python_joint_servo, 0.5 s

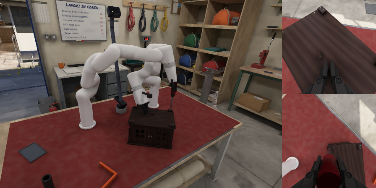R joints 40 20 19 75 -11 68 16, 435 189 371, 23 22 -95, 70 -71 0, 36. L joints 38 -10 19 138 -44 46 98, 374 6 207, 58 10 -81, 18 -98 0, 7. Camera 1110 -556 762, -74 52 -42, 55 83 5
right.servo_j([0.703, 0.345, 0.340, 1.310, -0.197, 1.195, 0.276])
right.gripper.move(0.036)
left.servo_j([0.669, -0.174, 0.337, 2.408, -0.768, 0.801, 1.705])
left.gripper.move(0.007)

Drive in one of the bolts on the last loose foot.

right.servo_j([0.710, 0.370, 0.338, 1.284, -0.205, 1.196, 0.277])
right.gripper.move(0.027)
left.gripper.move(0.009)
